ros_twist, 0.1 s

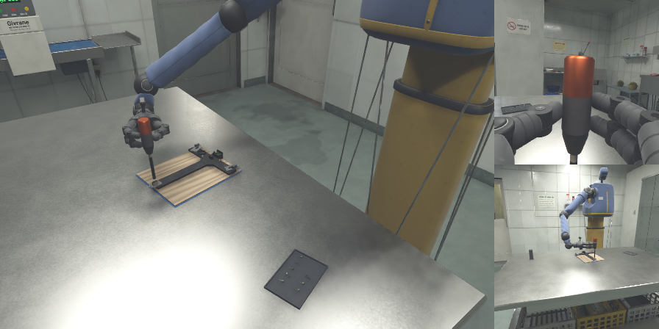R 804 -395 187, 30 95 7, 96 -30 -1, 29, tips 0 -26 176, 15 25 178, -15 25 178. Base. Camera 1064 524 669, -48 -69 -54, -82 57 0

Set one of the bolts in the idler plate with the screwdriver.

twist: {linear: {x: -0.008, y: 0.006, z: 0.020}, angular: {x: 0.00, y: 0.00, z: 0.00}}
gripper: {position: 0.014}
thumb: {thumb_x: 0.000, thumb_y: 0.000, thumb_z: 0.000}
index: {index_x: 0.000, index_y: 0.000, index_z: 0.000}
middle: {middle_x: 0.000, middle_y: 0.000, middle_z: 0.000}
cmd_vel: {linear: {x: 0.000, y: 0.000}, angular: {z: 0.00}}
